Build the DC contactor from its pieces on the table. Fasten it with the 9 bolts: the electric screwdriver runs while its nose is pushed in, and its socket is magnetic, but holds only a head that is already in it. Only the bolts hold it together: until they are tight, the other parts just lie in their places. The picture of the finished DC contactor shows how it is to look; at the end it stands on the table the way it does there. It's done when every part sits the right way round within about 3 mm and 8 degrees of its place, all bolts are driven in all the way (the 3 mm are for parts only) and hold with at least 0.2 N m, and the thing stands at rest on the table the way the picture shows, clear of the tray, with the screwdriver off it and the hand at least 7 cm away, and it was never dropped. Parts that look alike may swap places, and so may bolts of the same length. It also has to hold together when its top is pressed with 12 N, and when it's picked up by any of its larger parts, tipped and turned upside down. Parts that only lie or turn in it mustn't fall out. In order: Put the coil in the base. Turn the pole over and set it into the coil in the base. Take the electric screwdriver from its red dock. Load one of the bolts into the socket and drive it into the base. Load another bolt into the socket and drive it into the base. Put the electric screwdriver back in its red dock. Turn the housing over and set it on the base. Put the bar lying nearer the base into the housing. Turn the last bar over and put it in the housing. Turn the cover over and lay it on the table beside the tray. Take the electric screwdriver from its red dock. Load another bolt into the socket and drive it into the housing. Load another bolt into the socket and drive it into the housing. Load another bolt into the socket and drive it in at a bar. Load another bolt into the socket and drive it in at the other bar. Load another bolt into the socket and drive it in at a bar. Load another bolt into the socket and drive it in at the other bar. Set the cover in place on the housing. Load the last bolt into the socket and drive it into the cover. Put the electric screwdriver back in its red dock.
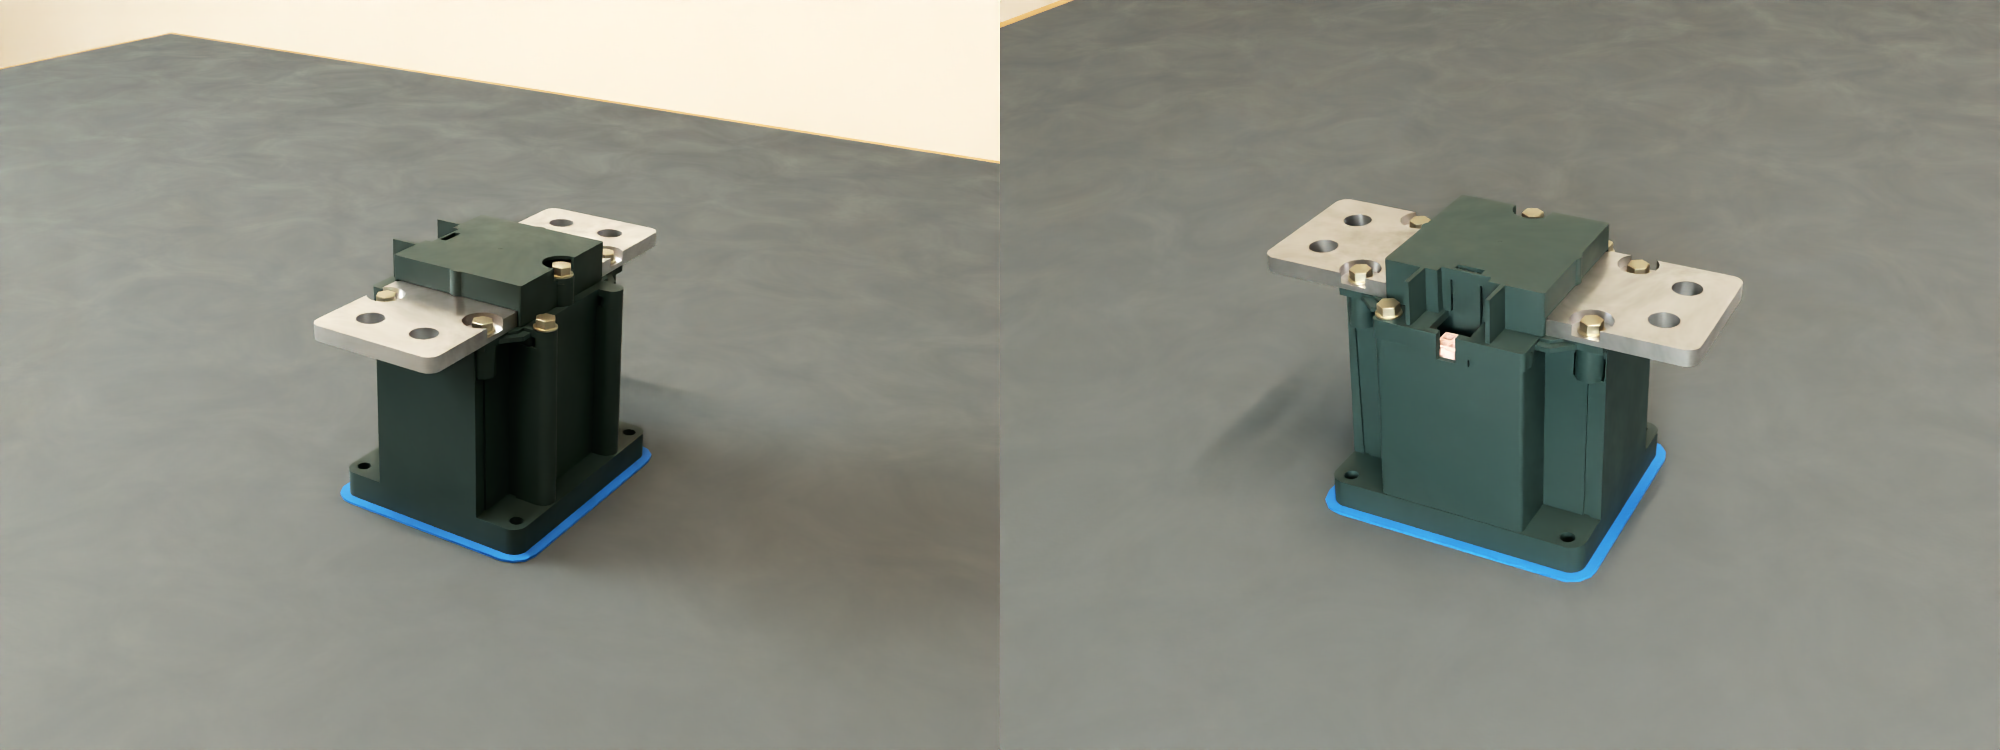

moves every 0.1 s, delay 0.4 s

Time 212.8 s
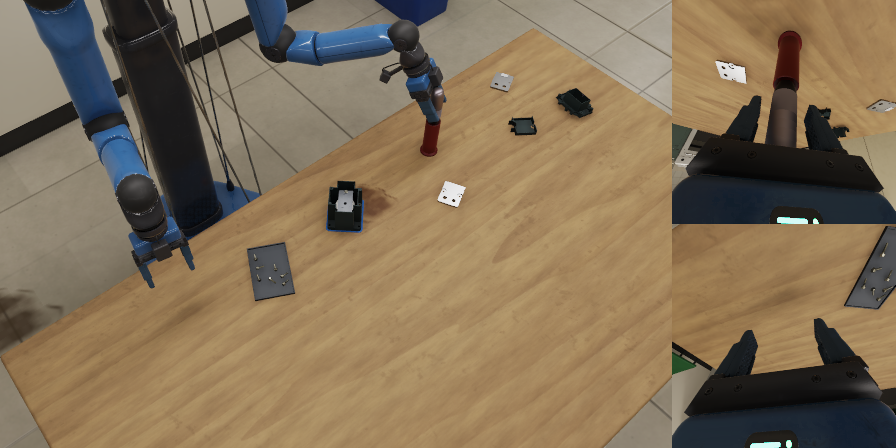C554 R410807436510598482587500549080e369773514 L564805556543589484536499593062e463772584

L494467502499500495500
L496468501499500494500
L498473500498500494500
L500482499499500495500
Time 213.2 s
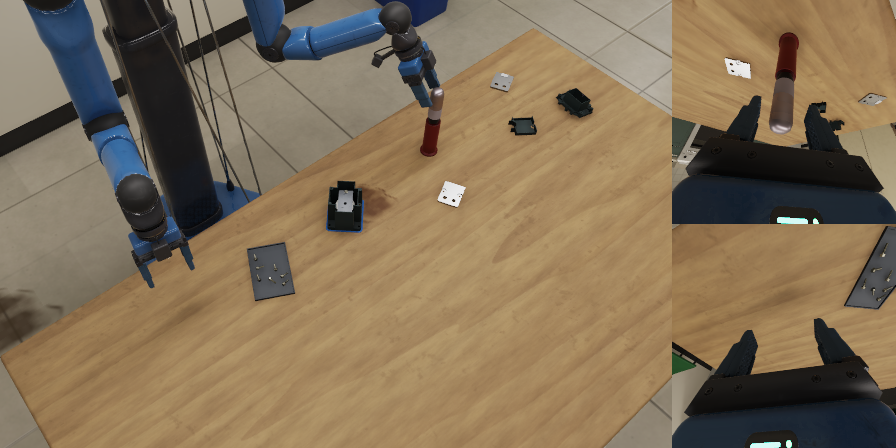C554 R409807436510598482587500549080e369773514 L558793559544588484536499593062e461772584

L501490499
L500496500500501499500
L500498500
hold
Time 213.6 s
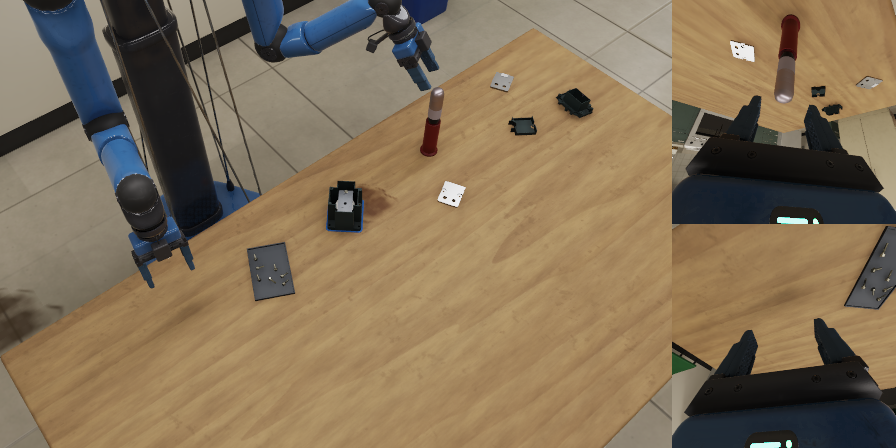C554 R409807436510598482587500549080e369773514 L557780559552584482536498593062e460772584

L500500500
hold
hold
B501502500
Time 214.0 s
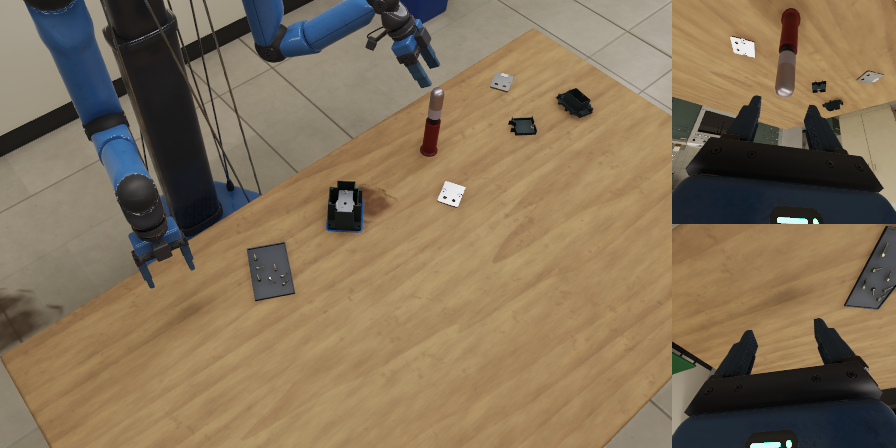C554 R410807436510598482587500549080e369773514 L557778559553583481536498593062e460772584

B502509500
B504518500
B506526500
B508534500
B510541500
B511548500
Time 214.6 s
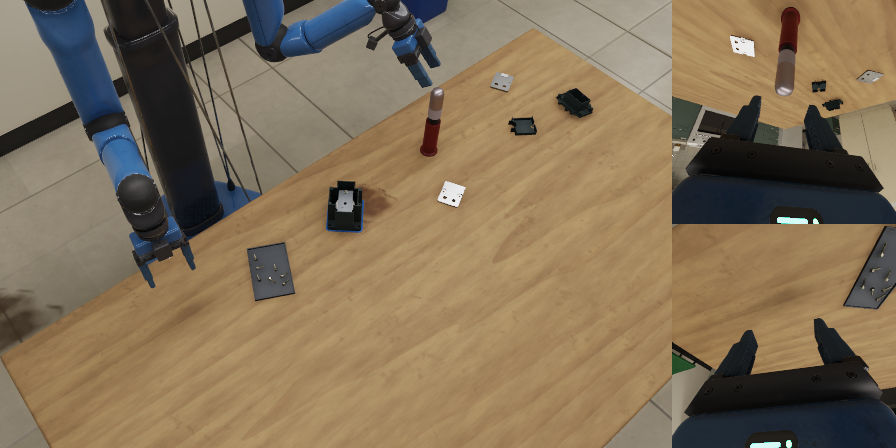C554 R410807436511598482587499549080e370773515 L558778559553583482536497593062e461772585

B512553500
B514558500
B515562501
B515564501
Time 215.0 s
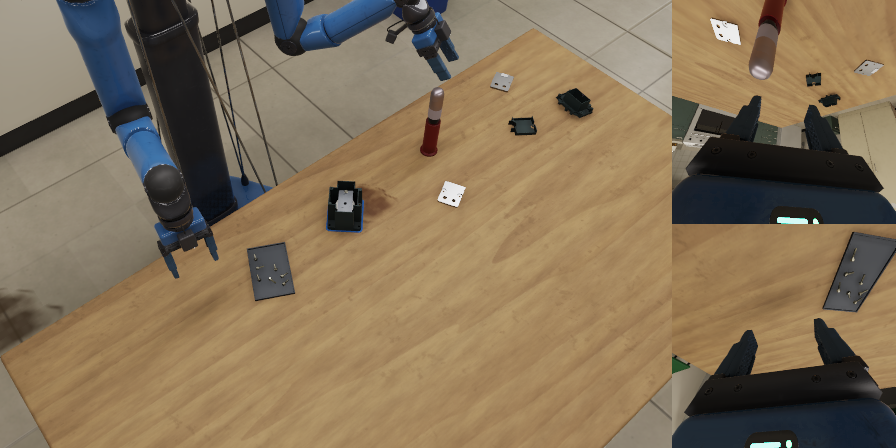C554 R424807443511598482587500549080e384773521 L572778566553583481536498593062e475772592

B515565500
B516566500
B515565500
B515563500
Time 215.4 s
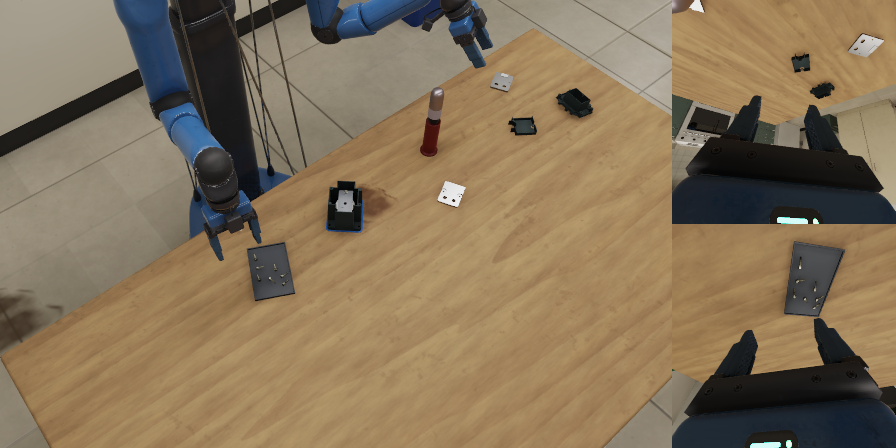C554 R448807454511598482587500549080e408773533 L595778577553583482536497593062e499772603

B514559500
B513555500
B512550500
B511544500
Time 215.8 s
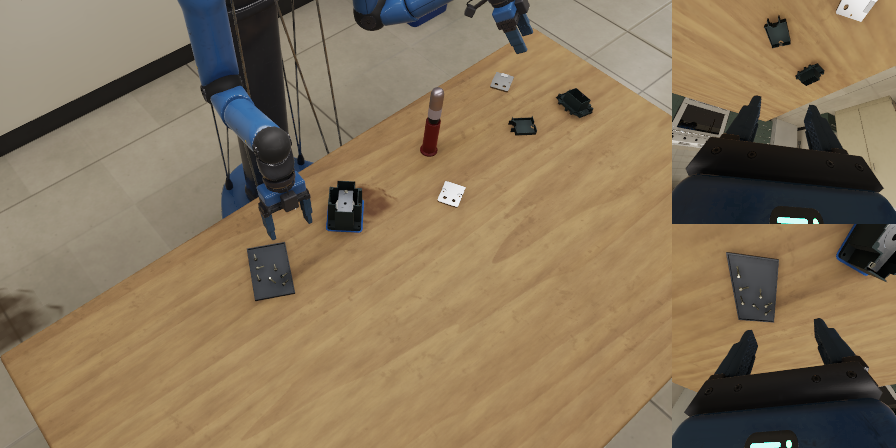C554 R476806468510598482587500549080e435773546 L623779591553583481536498593062e526772616

B509537500
B506530500
B505521501
B503513500
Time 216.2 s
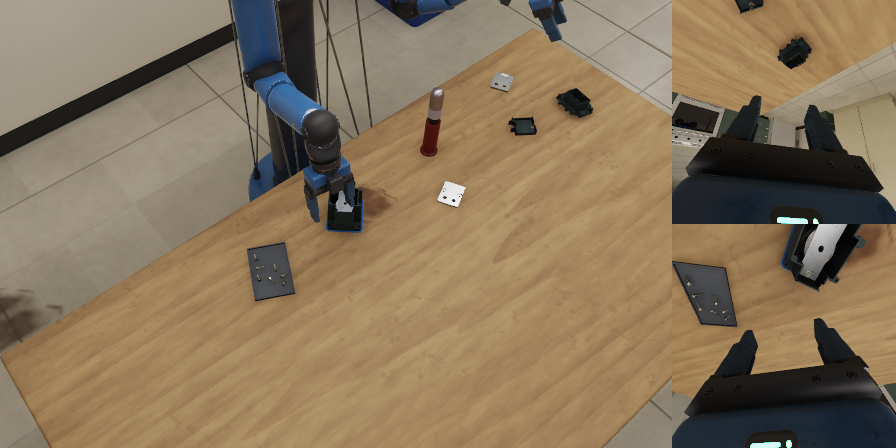C554 R499806479510598482587500549080e458773557 L646779602553583481536498593062e549772628

hold
hold
hold
hold
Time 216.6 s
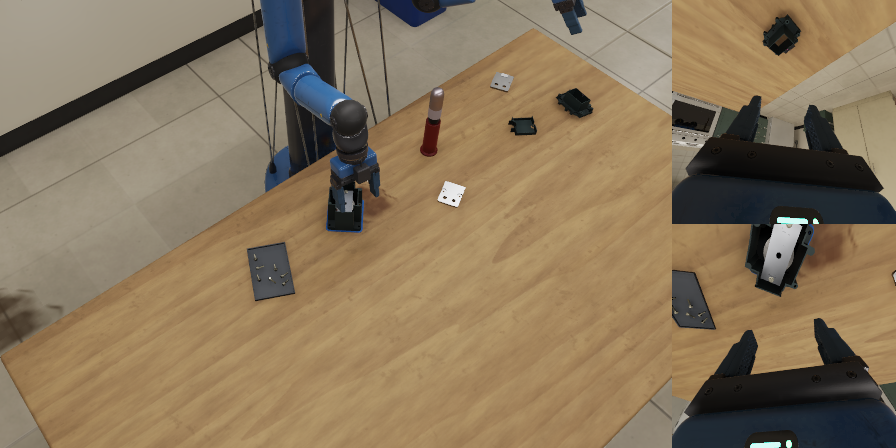C554 R512806485510598482587500549080e471773563 L659779609553583481536498593062e562772634

hold
hold
hold
hold
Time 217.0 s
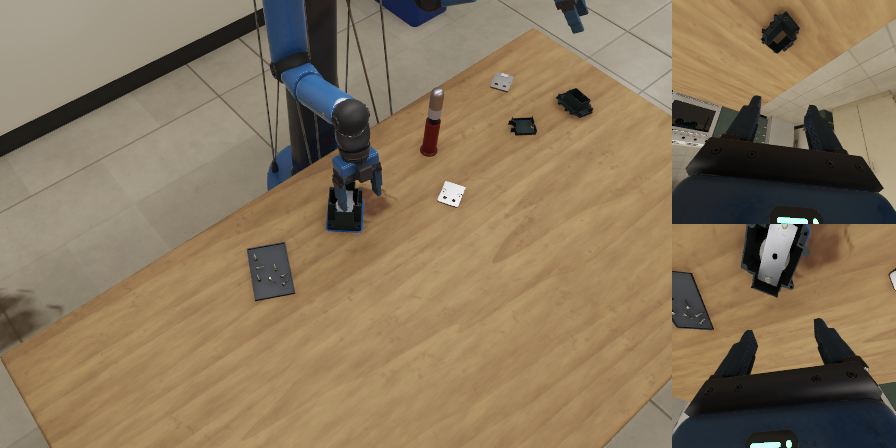C554 R512807485511598482587500549080e472773564 L659778609553583481536498593062e563772634

hold
hold
hold
hold
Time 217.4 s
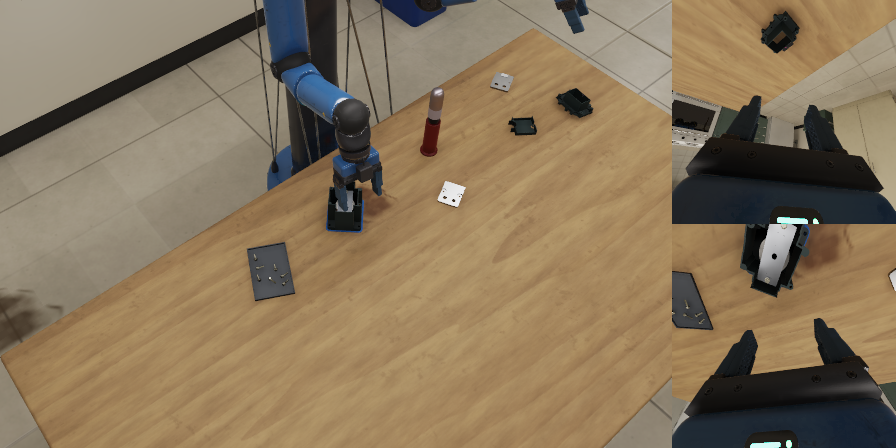C554 R513806486510598482587500549080e472773564 L660779609553583481536498593062e563772634

hold
hold
L500500500500500500510
L500503499500500501500
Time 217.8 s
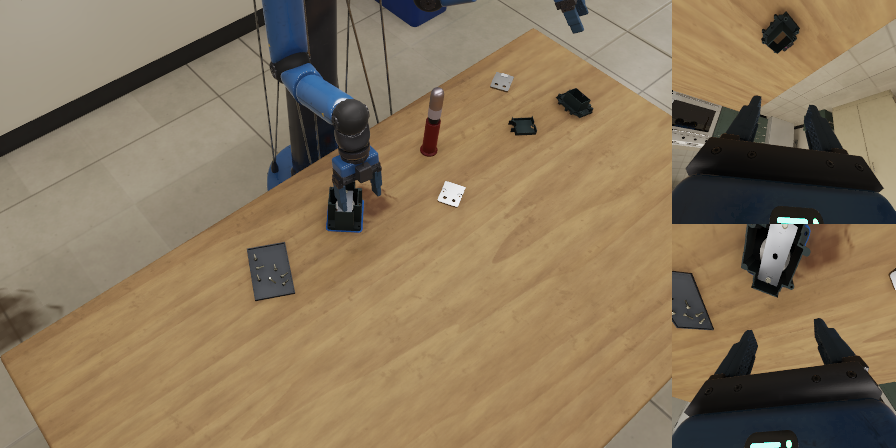C554 R512807485511598482587500549080e472773564 L660778609553583481536498593062e563772634

L502507497500500502520
L505515493501500504500
L508525490502500506522
L510532488502500508500
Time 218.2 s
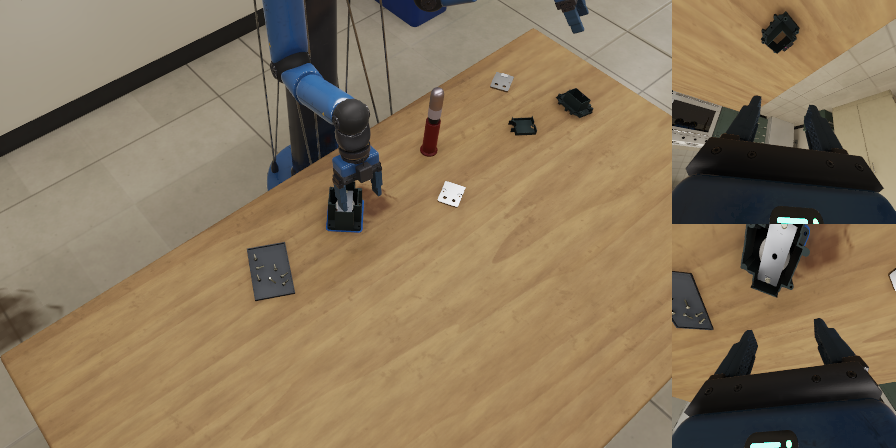C554 R512807486511598482587500549080e472773564 L660779609553583481536498593062e563772634

L510536486502500510504
L511537485502500510500
L512538485503501510500
L511538485504501511500
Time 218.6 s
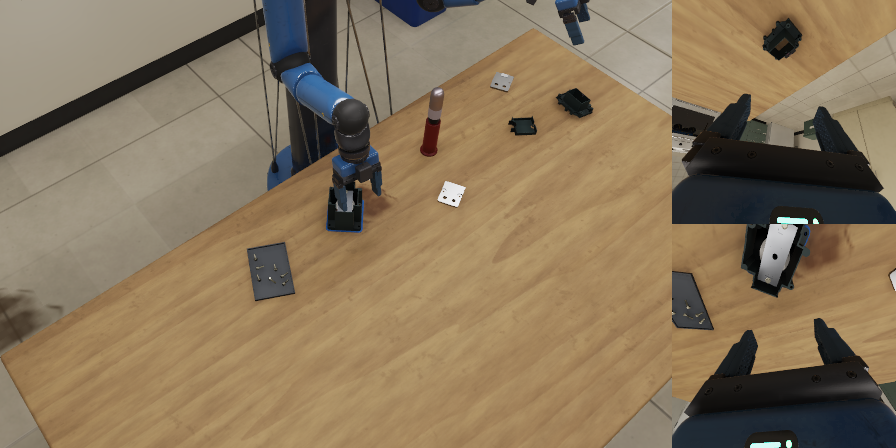C554 R512806486511598482587500549080e472773564 L662786606548586483536498593090e565772633

L510537485504500511500
L509533486504499511500
L508528489504500510500
L507520493503500507500
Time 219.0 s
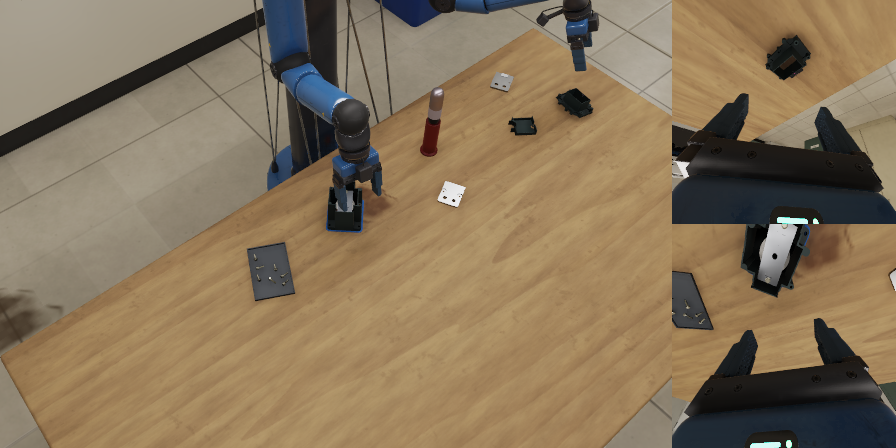C554 R512806486511598482587500549080e472773564 L667803599534593486537500593094e574770630

L504511496502500505500
L501504498
L500501499
hold
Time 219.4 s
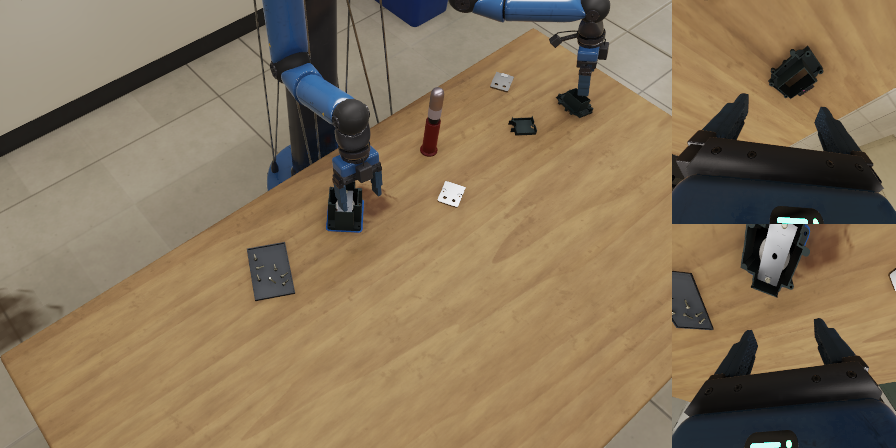C554 R512807485511598482587500549080e472773564 L671818593517598493537501593094e586766625

hold
hold
hold
hold
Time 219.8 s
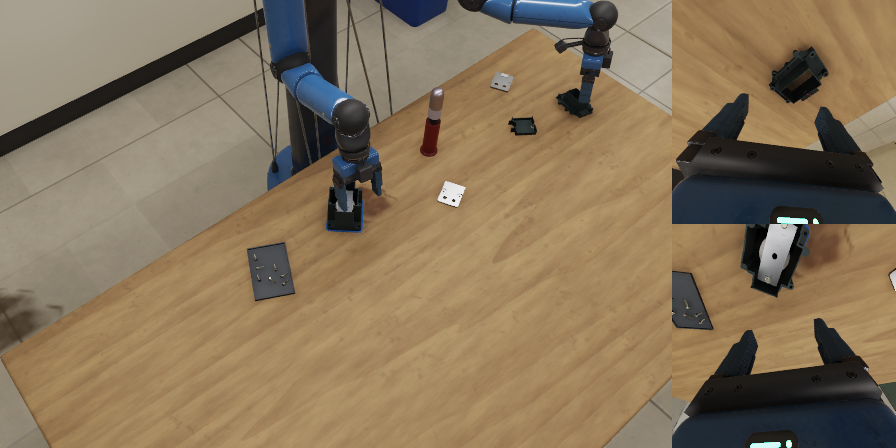C554 R512807486511598482587500549080e472773564 L672821592513599494537501593094e590764623

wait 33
L500499500500500500489
L500500501499502500500
L501502503498506500478
L501506507496512500500
L501508510494518500477
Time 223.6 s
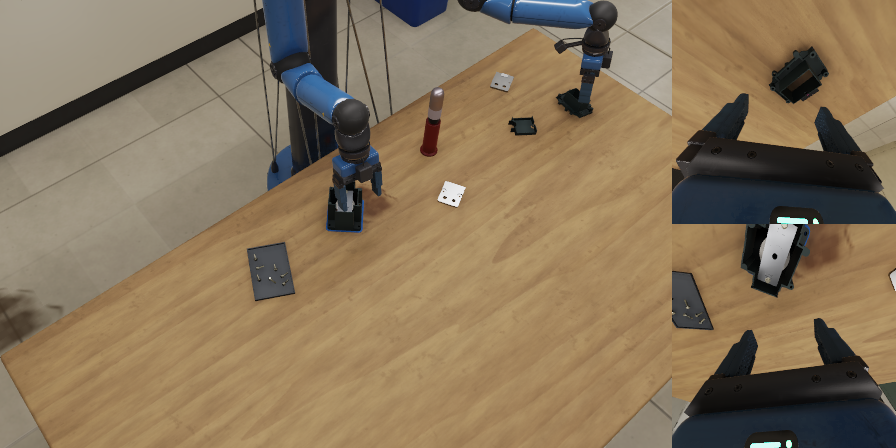C554 R512807486511598482587500549080e472773564 L672821592513599494537501593094e590764623

L501510513491523499500
L501510516490526498500
L501510516490525496500
L500509513490521496500
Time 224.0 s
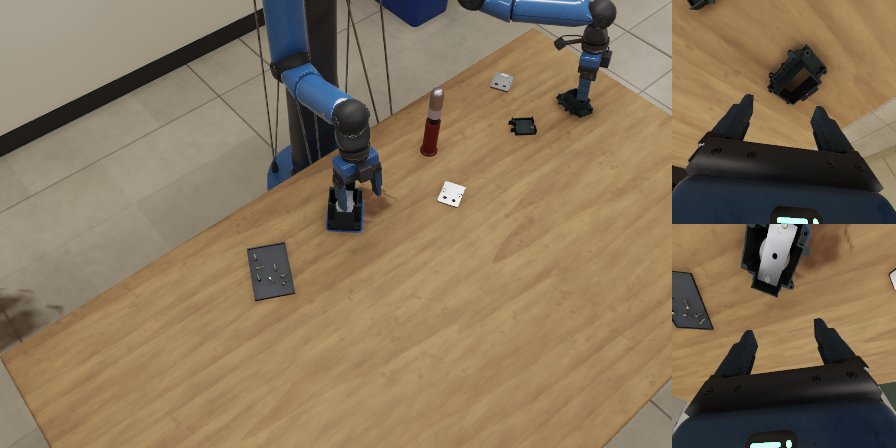C554 R512807485511598482587500549080e472773564 L673823594512599488549505587075e590764624

L500506509493515497500
L501503506496509497500
L500502503
hold
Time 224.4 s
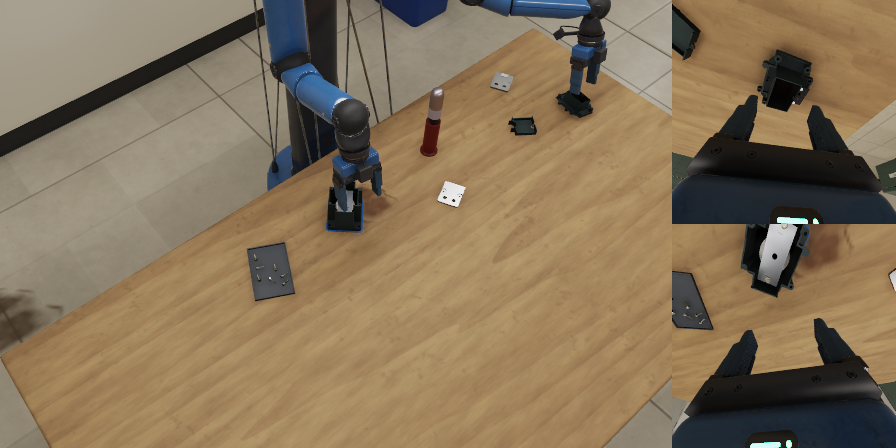C554 R512806486511598482587500549080e472773564 L673828601508595470578513561071e590765630

hold
hold
hold
hold
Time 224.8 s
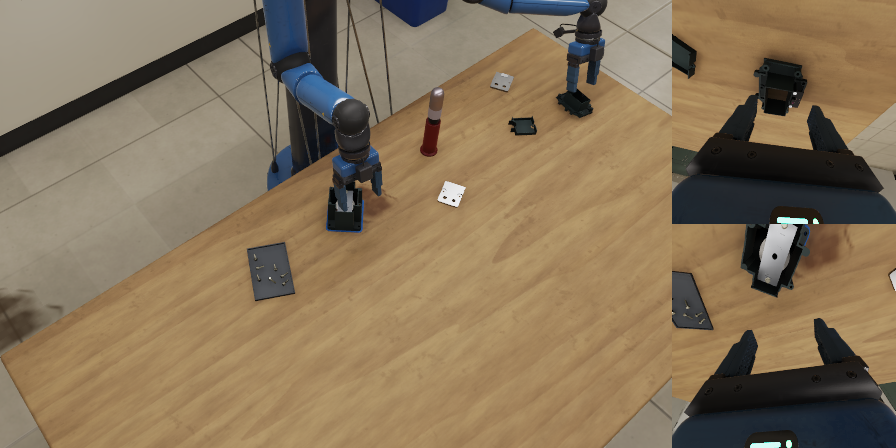C554 R512807486511598482587500549080e472773564 L673829603507593463585514551071e590765633

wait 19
L500502499
L500505498
L500507497500501500500
L501509497
L501510497
L501510496
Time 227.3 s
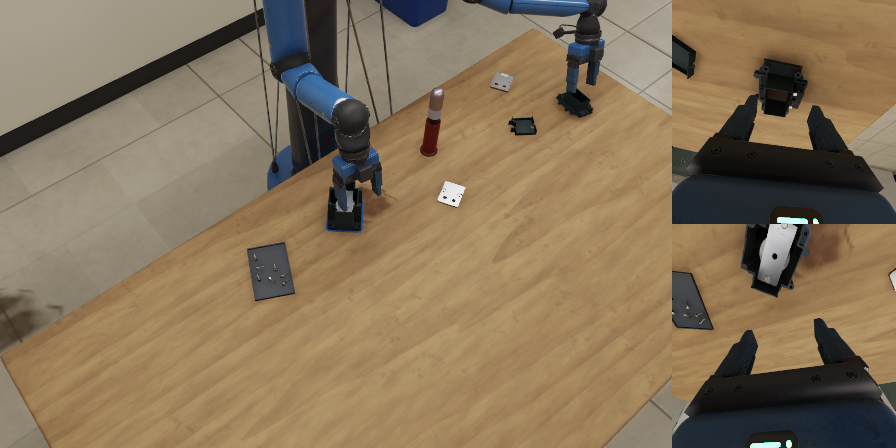C554 R512807486511598482587500549080e472773564 L673830603507593464585514551071e590765632

L500510496
L500510496
L500508497
L501504498
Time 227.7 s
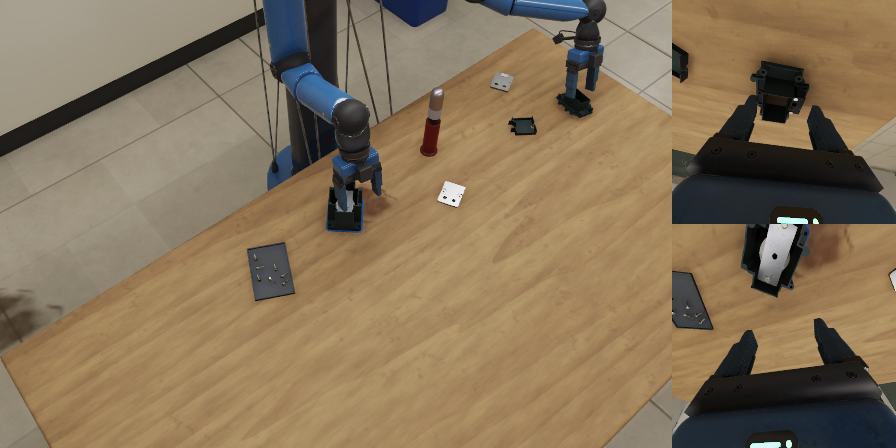C554 R512807486511598482587500549080e472773564 L674834601506593464585514551071e592764632

hold
L500501499
L500501500500500500460
L500500500500500500460
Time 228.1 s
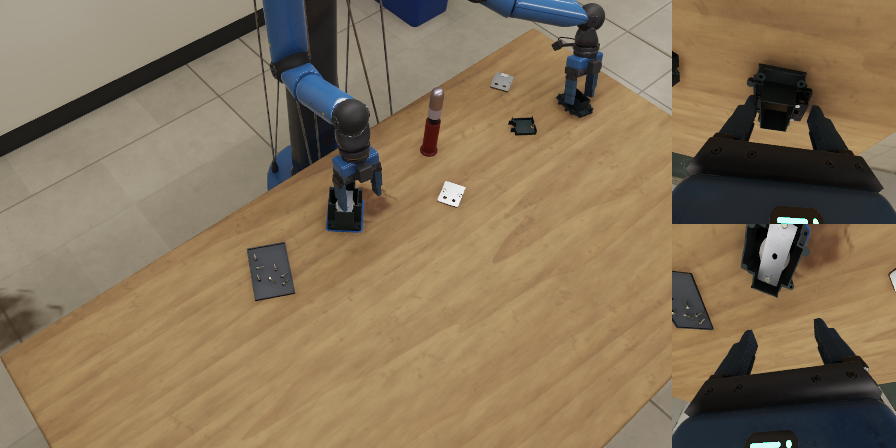C554 R512807486511598482587500549080e472773564 L674838600506593464585514551071e593763631

L500499500500499500460
hold
L500500500500500500460
L500501501500501500490
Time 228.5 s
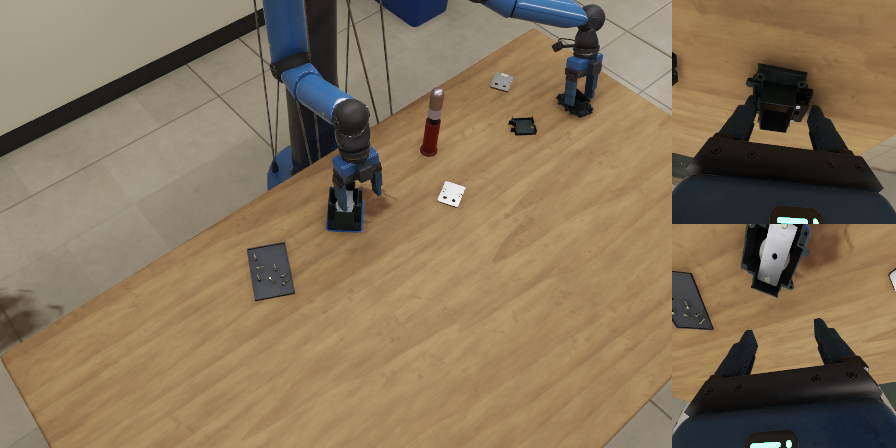C554 R512807486511598482587500549080e472773564 L674839599506593464585514551071e593763631

L500501501500500500490
L500501500500500500490
hold
hold
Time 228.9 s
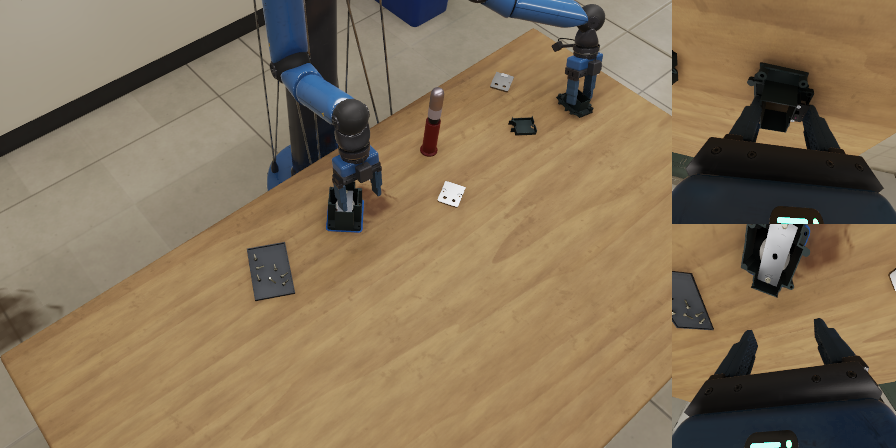C554 R512806486511598482587500549080e472773564 L674838599506593464585514551057e593763631

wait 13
R501500500500500500505 L500500500
R504498502501500497500 L500499500
R510495504502500494504 L500496500
R520491507504501488500 L500489500
R531486510506501482500 L499482500
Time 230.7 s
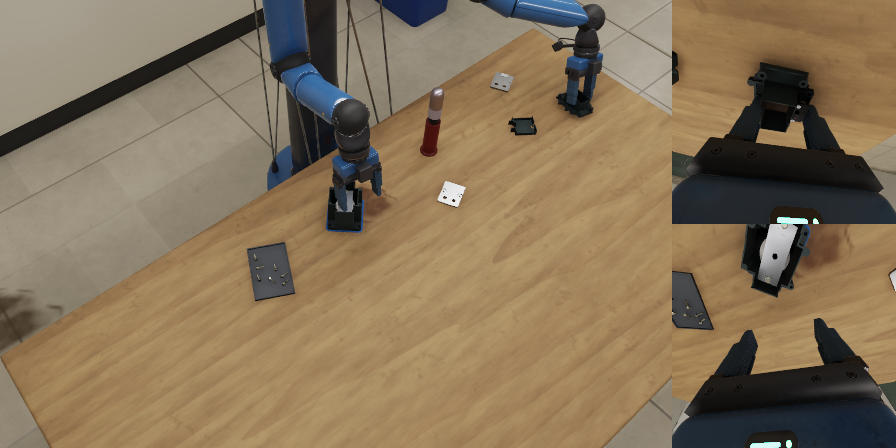C554 R512807486511598482587500549080e472773564 L674838599506593463585515551057e594763631

R539483514509501478500 L495476496498499499500
R544481517512501476503 L490472490495498499500
R545480518515500476500 L483473481490498500500
R544479518517499476500 L477475474486497502500
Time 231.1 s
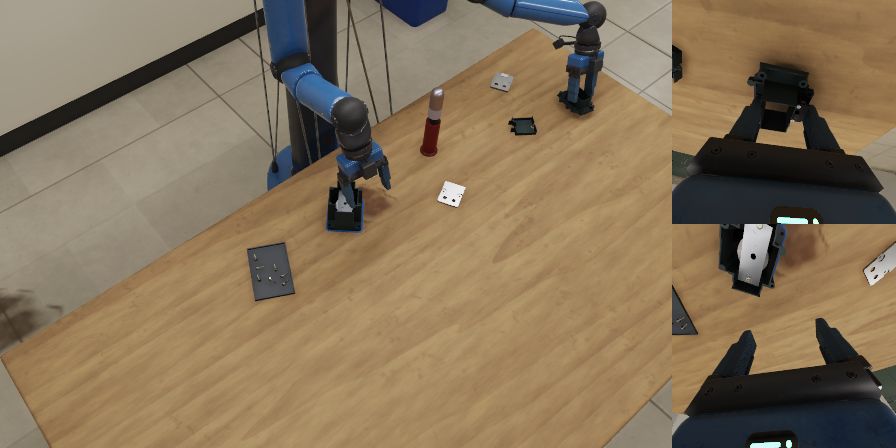C554 R519804488524596486586485548084e472773564 L674835599506593464585514551057e593764631

R544477518520499477500 L471478470483497504500
R544476518522498479500 L468480467482498506500
R543477519523497481500 L466483466482499509500
R541478518525496483500 L466484465482499511500
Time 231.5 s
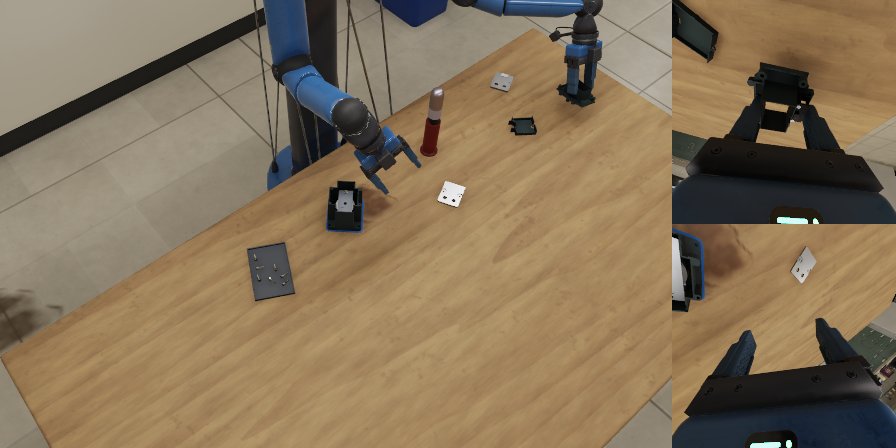C554 R538795495556583504575448541084e473773562 L668823593508589454583519552057e586767632

R537483516522496487500 L465484465482500513500
R532489515517497490500 L465483465483501514500
R526497513511498494500 L464484466484502516500
R520503512505499497500 L463485467484504517500
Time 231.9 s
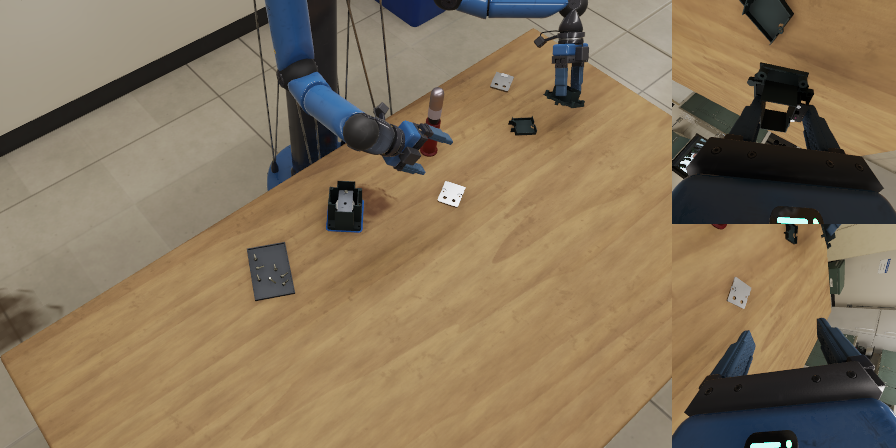C554 R558785503577557530553418519087e476772555 L654815579502574433578541547057e575770633

R513504509 L462485468485504519500
R508503504 L462485468486505520500
R504502501500500500500 L462485469487506521500
L463486469489507522500
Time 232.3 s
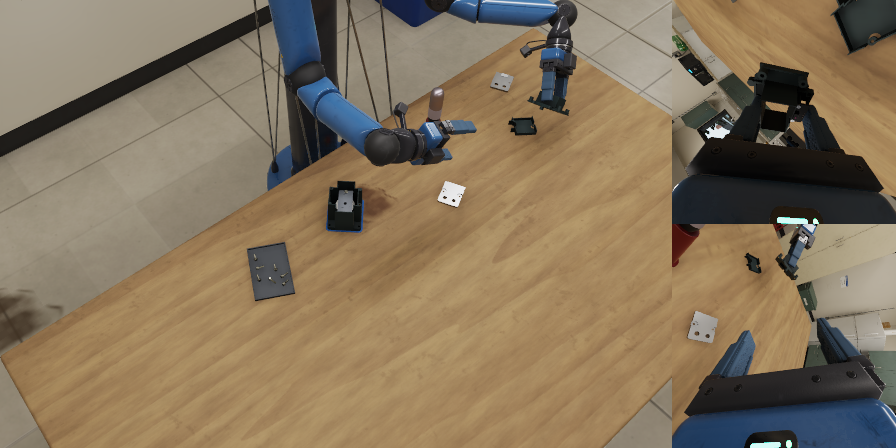C554 R571782509581539544542409502087e481770550 L638808564486554417567567533057e570771632

L464487470490508522500
L466487472491508522500
L468487474493509522500
L469487475494509523500
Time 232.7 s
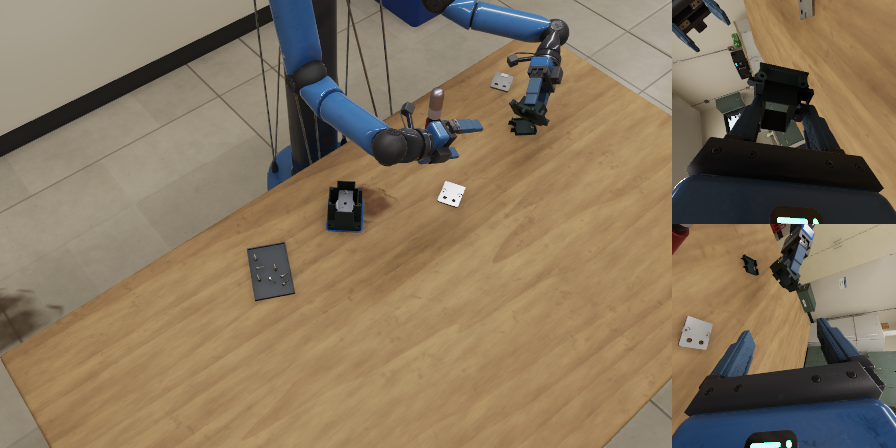C554 R574783511581538544541409501087e482770550 L621801550466530411544589512057e568772631

L469488475495509523500
L469491476497510523500
L471493476499509523500
L474494476500509522500
